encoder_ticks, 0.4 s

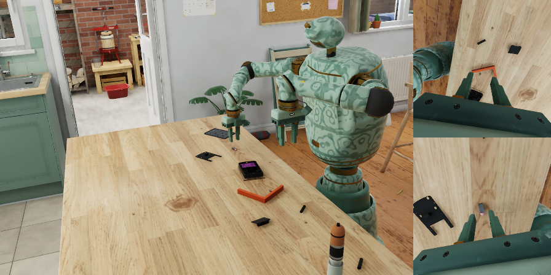R joints 92 61 -99 116 105 -92 -18, 439 -283 822, 0 -1 -100, -98 -22 0, 29. L joints 119 60 -95 117 142 -117 11, 441 271 1013, 0 0 -100, 100 8 0, 39. Torso joints 258. Base. Camera 1084 1467 1566, -26 -89 -37, -95 30 -6
3089,2740,923,3368,3247,1004,1839,29,3403,2729,962,3384,3661,720,2175,39,258,0,0,2048

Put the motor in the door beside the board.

3085,2738,923,3365,3241,1009,1838,26,3404,2728,962,3384,3661,720,2175,39,258,0,0,2048
